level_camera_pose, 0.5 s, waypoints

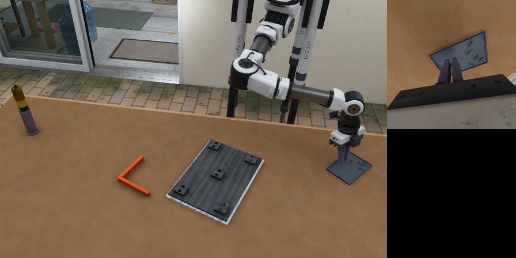R 540 866 878, 11 99 -10, 87 -5 49, 6. Base. Camera 1671, 1 64 77, 100 -1 0
R635716470511599490587495549006 B500500500

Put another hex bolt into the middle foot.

R606710465537591480592461493000
